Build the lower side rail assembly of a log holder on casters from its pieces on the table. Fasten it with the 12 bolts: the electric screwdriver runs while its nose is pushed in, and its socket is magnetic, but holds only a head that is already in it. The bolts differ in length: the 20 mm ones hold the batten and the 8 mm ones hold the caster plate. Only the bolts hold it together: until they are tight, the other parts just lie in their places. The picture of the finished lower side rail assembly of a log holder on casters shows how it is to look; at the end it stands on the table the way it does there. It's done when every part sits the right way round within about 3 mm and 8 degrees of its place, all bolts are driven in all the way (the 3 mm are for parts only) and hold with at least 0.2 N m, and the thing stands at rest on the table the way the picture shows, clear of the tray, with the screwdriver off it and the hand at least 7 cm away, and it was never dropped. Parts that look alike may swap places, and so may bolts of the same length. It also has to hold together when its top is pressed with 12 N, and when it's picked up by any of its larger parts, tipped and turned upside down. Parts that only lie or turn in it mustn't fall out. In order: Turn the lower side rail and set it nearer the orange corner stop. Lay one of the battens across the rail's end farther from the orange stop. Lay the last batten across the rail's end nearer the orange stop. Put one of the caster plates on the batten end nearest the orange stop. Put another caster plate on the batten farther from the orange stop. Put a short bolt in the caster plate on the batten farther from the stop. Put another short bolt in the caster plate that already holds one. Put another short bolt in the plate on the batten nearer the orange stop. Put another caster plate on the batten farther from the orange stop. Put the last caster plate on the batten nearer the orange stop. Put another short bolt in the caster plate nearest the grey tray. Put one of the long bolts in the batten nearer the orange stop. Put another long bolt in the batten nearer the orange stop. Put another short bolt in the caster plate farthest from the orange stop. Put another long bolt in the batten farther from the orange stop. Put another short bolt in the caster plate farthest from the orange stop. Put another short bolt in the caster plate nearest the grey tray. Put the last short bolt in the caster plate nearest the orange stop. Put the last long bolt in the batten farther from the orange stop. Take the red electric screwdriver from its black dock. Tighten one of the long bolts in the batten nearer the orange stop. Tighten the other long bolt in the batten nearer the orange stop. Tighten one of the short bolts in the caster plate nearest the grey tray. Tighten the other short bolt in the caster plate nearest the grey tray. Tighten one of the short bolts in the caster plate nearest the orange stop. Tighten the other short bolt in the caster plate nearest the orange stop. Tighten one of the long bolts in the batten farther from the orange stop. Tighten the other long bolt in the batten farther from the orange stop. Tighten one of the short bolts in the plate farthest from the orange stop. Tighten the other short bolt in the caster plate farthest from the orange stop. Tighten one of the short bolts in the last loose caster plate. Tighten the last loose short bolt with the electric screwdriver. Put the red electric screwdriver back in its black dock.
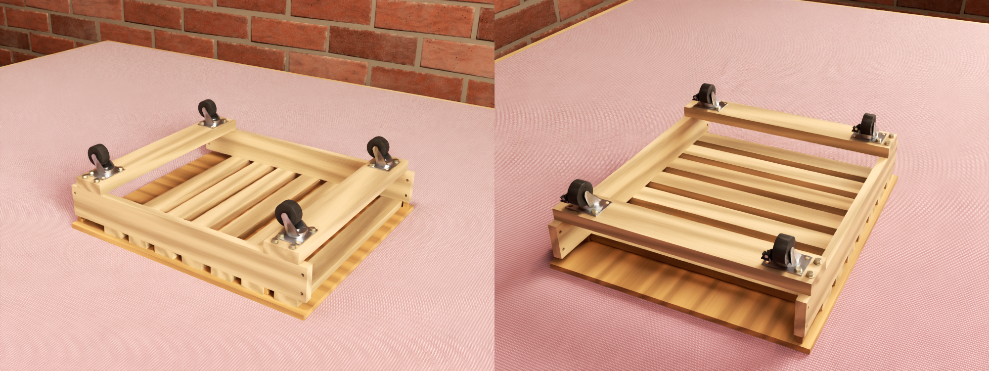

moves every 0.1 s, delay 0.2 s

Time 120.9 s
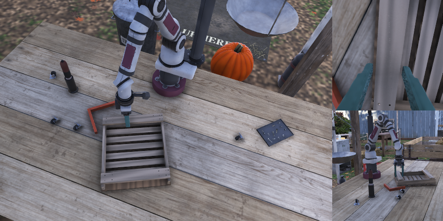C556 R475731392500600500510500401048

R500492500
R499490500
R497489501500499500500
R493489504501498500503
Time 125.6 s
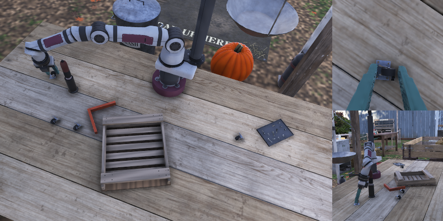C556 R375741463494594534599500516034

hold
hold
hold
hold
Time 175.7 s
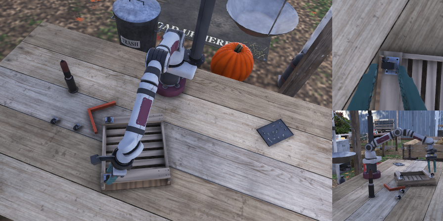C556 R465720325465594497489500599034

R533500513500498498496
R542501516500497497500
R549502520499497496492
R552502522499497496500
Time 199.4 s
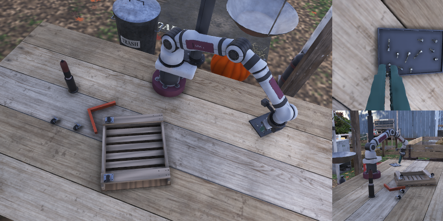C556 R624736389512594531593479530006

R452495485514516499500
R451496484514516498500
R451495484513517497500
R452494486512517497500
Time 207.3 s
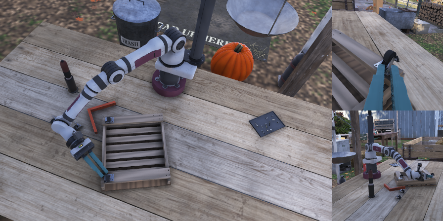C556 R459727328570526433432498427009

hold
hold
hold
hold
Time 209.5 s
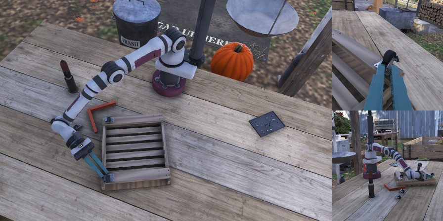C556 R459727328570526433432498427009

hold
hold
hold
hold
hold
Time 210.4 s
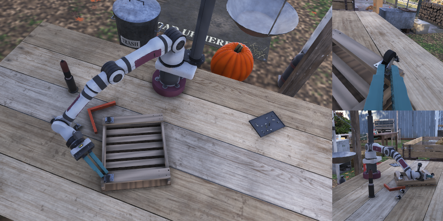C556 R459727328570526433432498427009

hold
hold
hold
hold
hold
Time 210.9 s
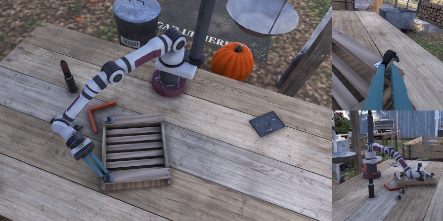C556 R459727328570526433432498427009

hold
hold
hold
hold
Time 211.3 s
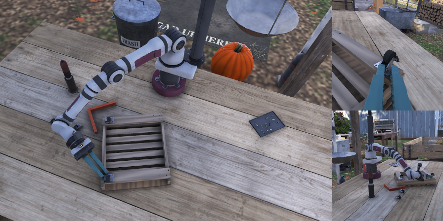C556 R459727328570526433432498427009

hold
hold
hold
hold
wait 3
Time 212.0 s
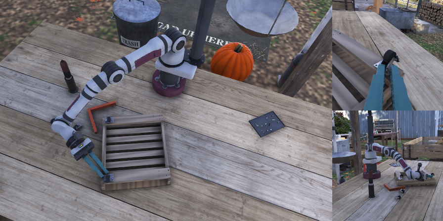C556 R459727328570526433432498427009

hold
hold
hold
hold
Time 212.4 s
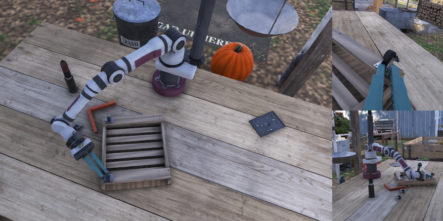C556 R459727328570526433432498427009

hold
hold
hold
hold
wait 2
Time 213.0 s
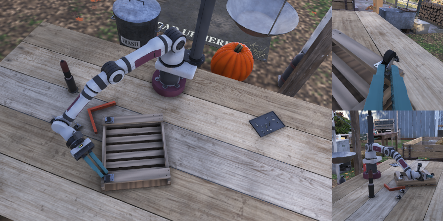C556 R459727328570526433432498427009

hold
hold
hold
hold
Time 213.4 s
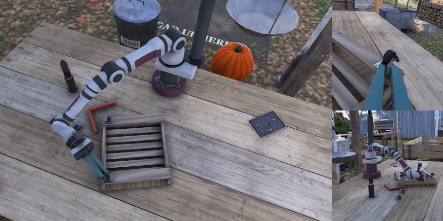C556 R459727328570526433432498427009

hold
hold
hold
hold
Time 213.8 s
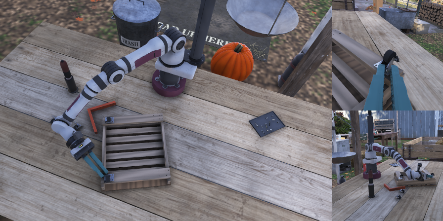C556 R459727328570526433432498427009

hold
hold
hold
hold
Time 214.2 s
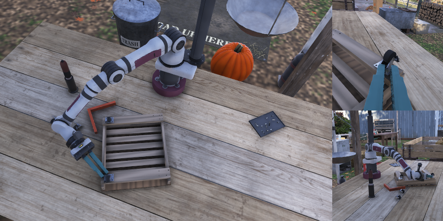C556 R459727328570526433432498427009

hold
hold
hold
hold
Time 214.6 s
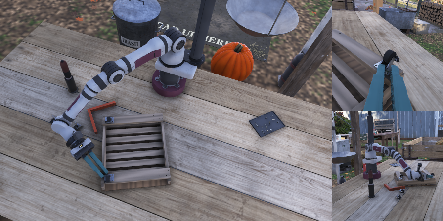C556 R459727328570526433432498427009

hold
hold
hold
hold
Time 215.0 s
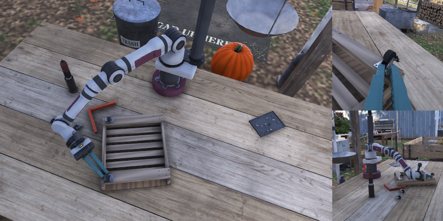C556 R459727328570526433432498427009

hold
R500500500
R500499500
R499498501
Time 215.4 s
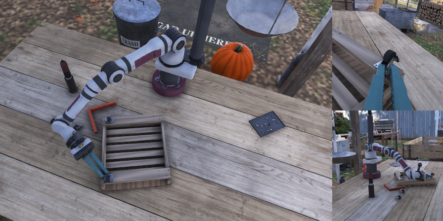C556 R459727328570526433432498427009

R498497503
R498497503
R498497503
R498498502
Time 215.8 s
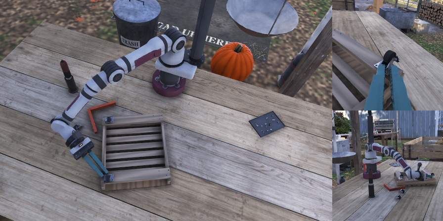C556 R459726329570526434432498427009

R498497502
R498495503
R499493505501500501500
R503491507502499501500
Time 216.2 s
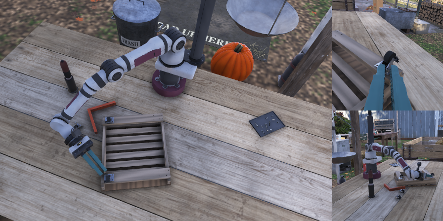C556 R458725330570526434432498427009

R509490509502498502500
R518491512503497503500
R528492515504495505500
R539496517506493506500
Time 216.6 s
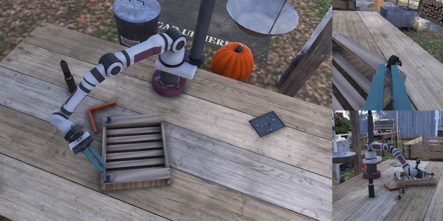C556 R459721333570529434432498427009

R546500518507492506505
R550501519507491507500
R550502520508490507500
R550502521508490507497
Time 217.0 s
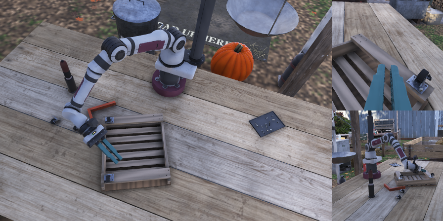C556 R475719340571539442438498422009

R550502522508490507500
R550503522509490507500
R550504521509489507500
R550504520509489507500
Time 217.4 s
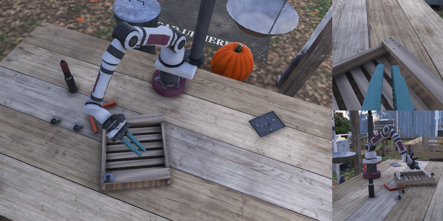C556 R496720350572553456448500415010

R550504520509490507500
R550504521508490507500
R549504522508490508500
R550503521508490508500
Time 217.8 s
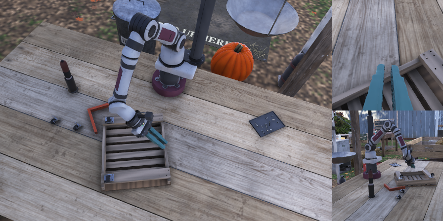C556 R517722359570566473460505408010

R550503520507490508500
R549504520507490509500
R548505520506491509500
R548505519505491509500
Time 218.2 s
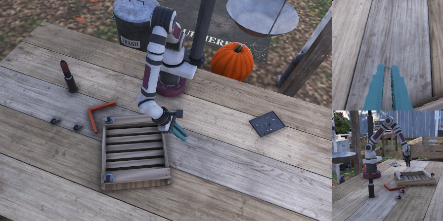C556 R539724369563577491472511405010

R548504519504491509500
R549503519503492510500
R549504519502492510500
R549504518501492509500
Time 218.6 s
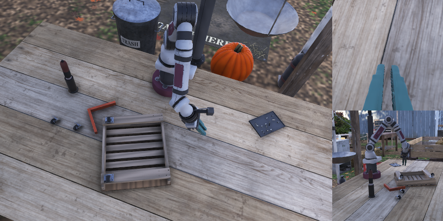C556 R559726378551586504483514402010

R549503518500492509500
R548503518499493509500
R548504518498493508500
R548504517497493507500
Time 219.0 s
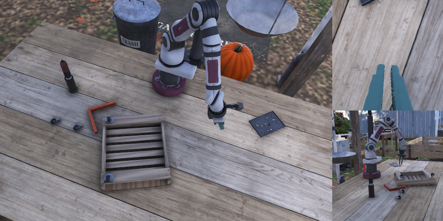C556 R580728387535593510493514401010

R548504516495493507500
R549505516494493507500
R549505517494493507500
R550505517494493506500
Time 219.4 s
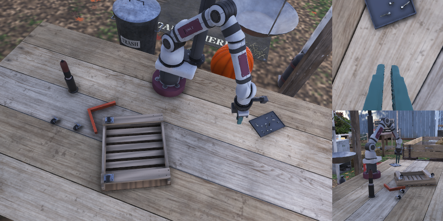C556 R600730395521597508502508400010

R550505517493493505500
R549506516493494505500
R546506514493494504500
R539505512494495503500
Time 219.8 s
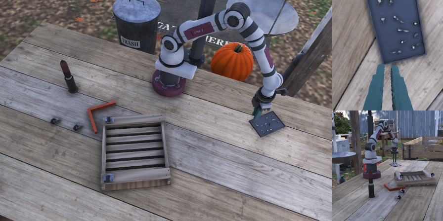C556 R621732404509600500512499401010

R531504510495496502500
R523504507496497501500
R514503504
hold
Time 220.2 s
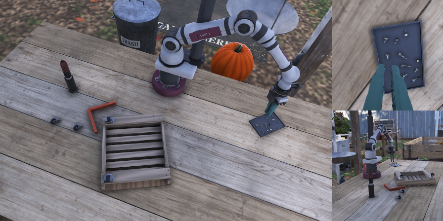C556 R638734410503600491520491402010

R502500500
hold
hold
hold
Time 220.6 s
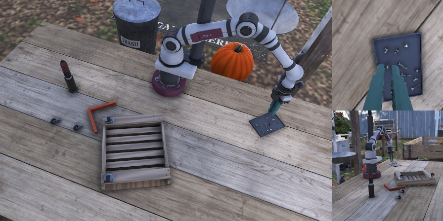C556 R641735411503599489521489403010

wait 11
R500501500
R500504499
R501509498500499500500
R501514498
R500517498
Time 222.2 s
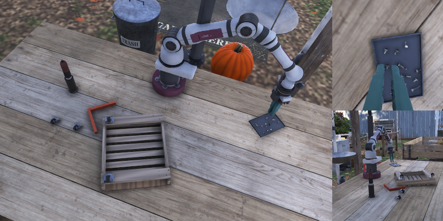C556 R641736410503599490521489403010

R500515498
R500512499
R499507499
hold
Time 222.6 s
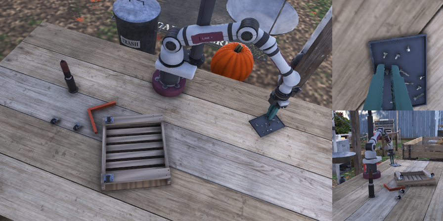C556 R641743410503599490522489403010

R500501500
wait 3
R500500500500500500490
hold
hold
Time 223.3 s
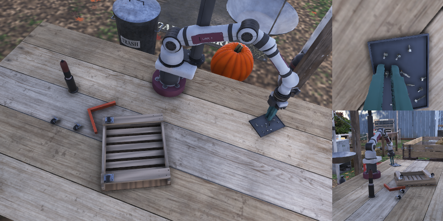C556 R641744409503599490522489403010

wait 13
R500499500
R500497500
R500495500
R500493500
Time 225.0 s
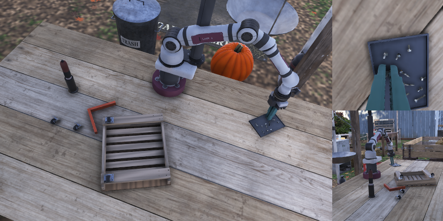C556 R641744409503599490522489403006

R500491500
R500491499
R496493497499498501500
R490494495498495501500
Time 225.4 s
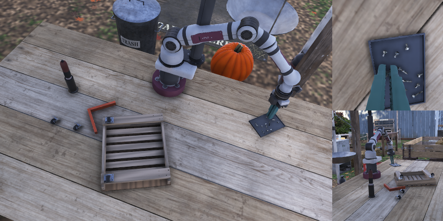C556 R641740409504599489522489403006

R482493491496491502500
R473492486494487504500
R464490482493483507500
R457488478492479509500
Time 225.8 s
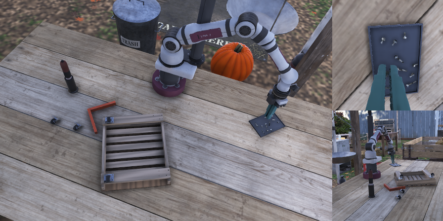C556 R635737406503599485532485406006

R452487476491478511500
R449488475491477513500
R449490475492477514500
R449492475493478516500
